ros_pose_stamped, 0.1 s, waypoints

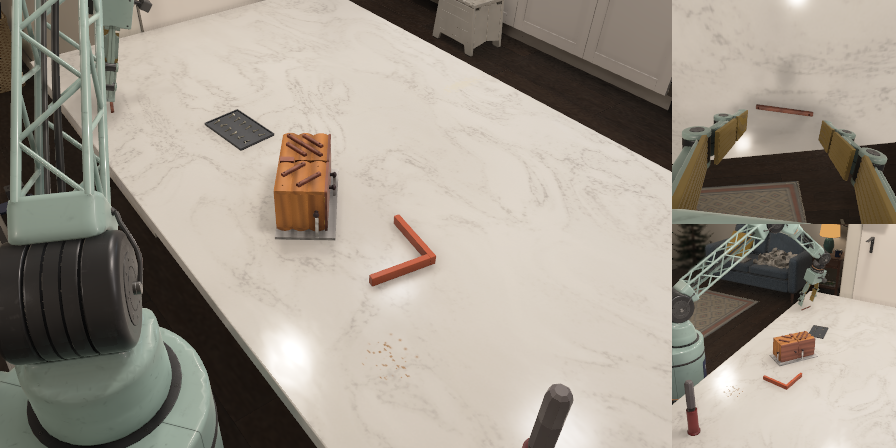R 846 490 60, -14 24 -96, -84 -54 -1, 110. Base. Camera -384 -426 822, 73 20 -65, 26 -97 0
pose: {position: {x: 0.8462, y: 0.4901, z: 0.0601}, orientation: {x: -0.870, y: 0.473, z: 0.122, w: 0.072}}
gripper: {position: 0.1103}
base: {forward: 0.0000, left: 0.0000, turn_left: 0.000}

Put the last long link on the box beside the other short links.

pose: {position: {x: 0.8450, y: 0.4930, z: 0.0480}, orientation: {x: -0.880, y: 0.473, z: 0.020, w: 0.015}}
base: {forward: -0.0004, left: -0.0003, turn_left: 0.000}
